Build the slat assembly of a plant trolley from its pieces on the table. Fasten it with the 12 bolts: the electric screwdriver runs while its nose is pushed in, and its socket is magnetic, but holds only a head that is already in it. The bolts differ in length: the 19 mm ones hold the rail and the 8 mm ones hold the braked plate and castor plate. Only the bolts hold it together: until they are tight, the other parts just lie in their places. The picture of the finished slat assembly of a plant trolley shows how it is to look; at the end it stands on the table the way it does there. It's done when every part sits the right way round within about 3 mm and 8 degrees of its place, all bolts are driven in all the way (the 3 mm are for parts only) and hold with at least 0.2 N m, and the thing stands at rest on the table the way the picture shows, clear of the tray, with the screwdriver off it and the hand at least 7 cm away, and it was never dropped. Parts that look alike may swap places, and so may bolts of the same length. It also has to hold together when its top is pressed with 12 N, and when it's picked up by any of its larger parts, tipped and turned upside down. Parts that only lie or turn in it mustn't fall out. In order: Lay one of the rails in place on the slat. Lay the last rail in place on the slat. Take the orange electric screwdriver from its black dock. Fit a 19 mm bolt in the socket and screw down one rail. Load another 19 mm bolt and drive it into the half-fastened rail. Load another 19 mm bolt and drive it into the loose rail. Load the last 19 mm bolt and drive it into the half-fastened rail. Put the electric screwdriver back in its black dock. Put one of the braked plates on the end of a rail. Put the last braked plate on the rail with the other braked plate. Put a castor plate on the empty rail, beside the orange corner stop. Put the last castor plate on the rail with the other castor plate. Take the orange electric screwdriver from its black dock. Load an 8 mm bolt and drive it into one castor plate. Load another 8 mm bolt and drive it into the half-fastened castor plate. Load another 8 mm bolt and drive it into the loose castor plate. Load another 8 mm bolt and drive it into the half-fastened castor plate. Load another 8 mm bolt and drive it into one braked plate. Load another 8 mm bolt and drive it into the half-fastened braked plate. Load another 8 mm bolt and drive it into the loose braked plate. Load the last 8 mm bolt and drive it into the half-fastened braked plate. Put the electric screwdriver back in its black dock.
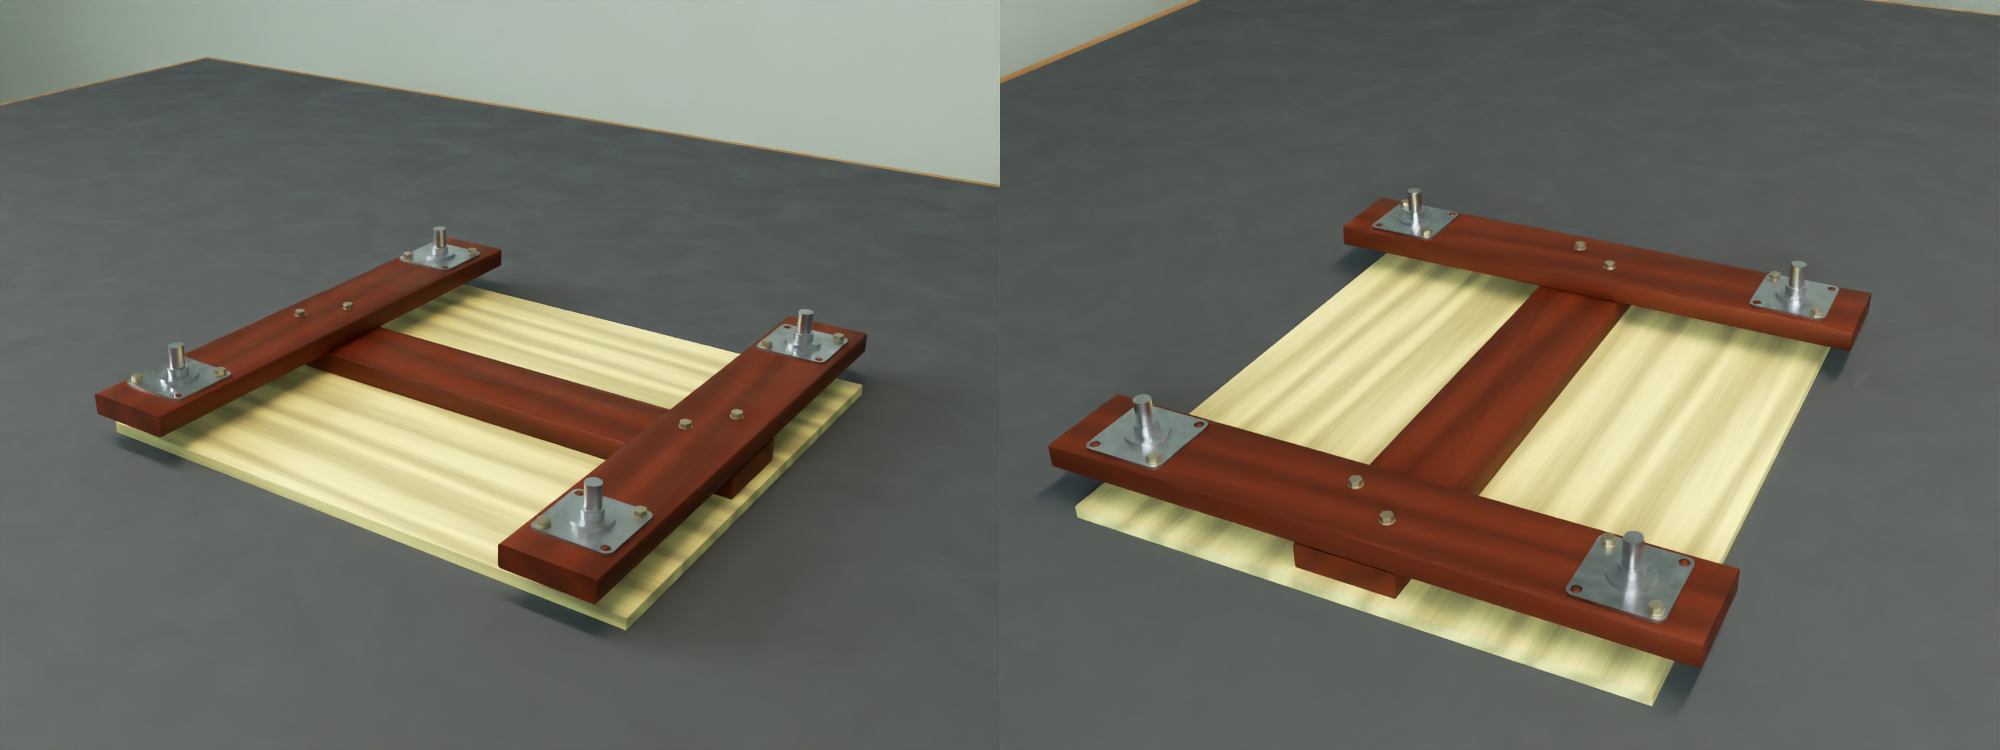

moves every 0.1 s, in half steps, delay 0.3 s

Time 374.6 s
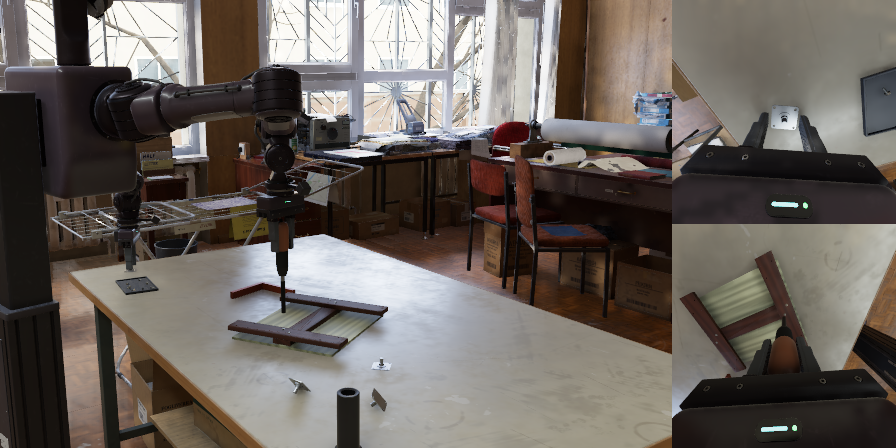C512 R467603671501600500431501427035e470510601 L332657832500600500507500400044e311540775

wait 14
L499498496500500500460
L499498496500500500460
L500498497500500500460
hold
L499498496500500500466
L497498497
hold
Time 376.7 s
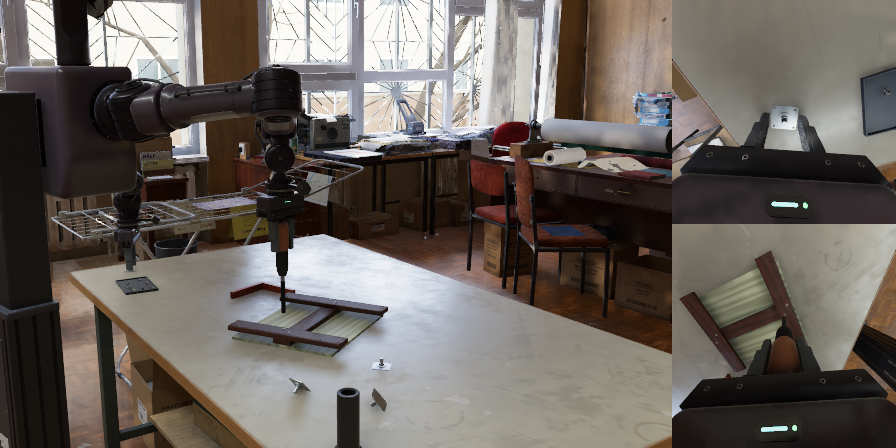C512 R467603671501600500431501427035e470510601 L332657832500600500507500400034e311540775

hold
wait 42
L500494497
L500488497
L500472497
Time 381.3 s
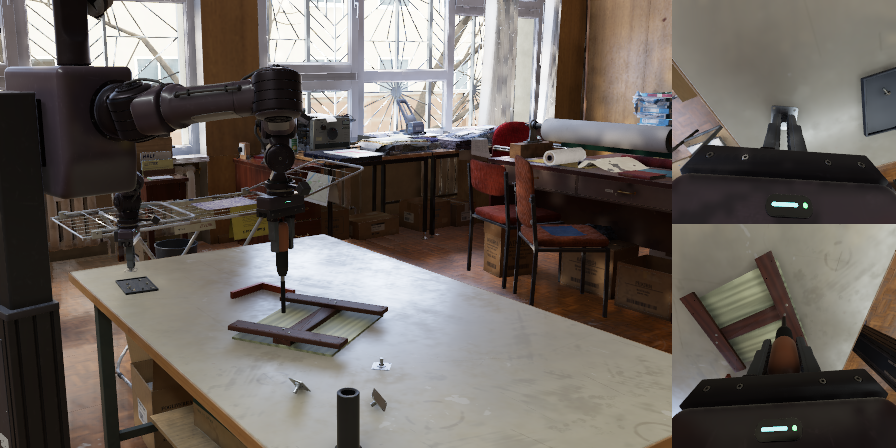C512 R467603671501600500431501427035e470510601 L332657832500600500507500400009e311540775

L499454496
L497442497
L494438497
L497446497
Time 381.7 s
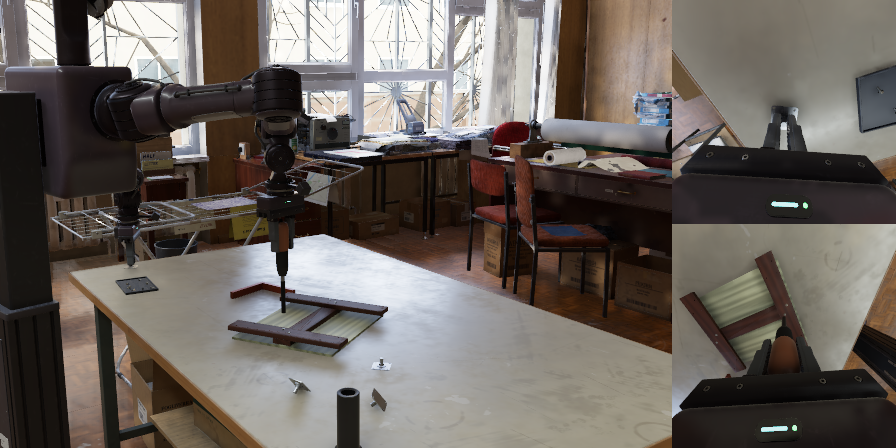C512 R467603671501600500431501427035e470510601 L332653832500600500507500400009e309538776

L499462499
L500478497
hold
hold
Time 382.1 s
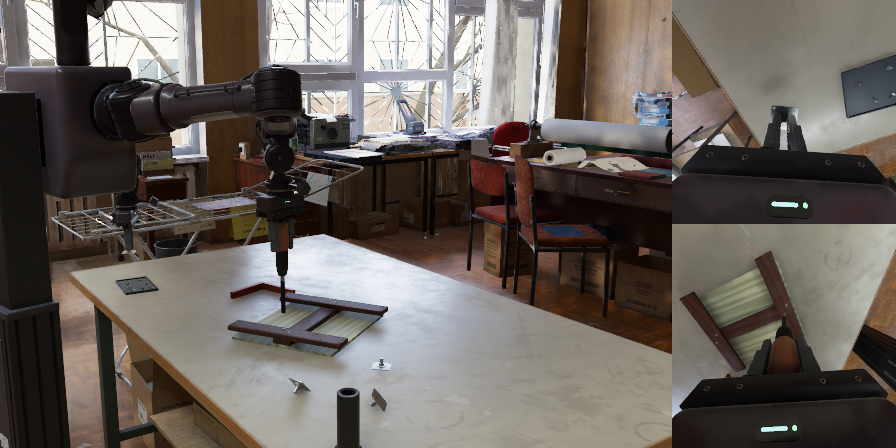C512 R467603671501600500431501427035e470510601 L332641832500600500507500400009e302530776

hold
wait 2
B500499500
B499494499
B499486496
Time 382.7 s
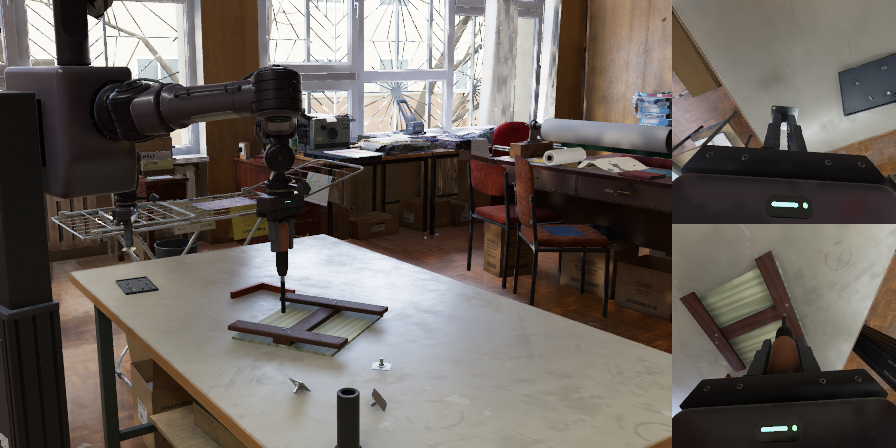C512 R467603671501600500431501427035e470510601 L332640832500600500507500400009e301529776

B498477494
B497468492
B495461490
B495454488
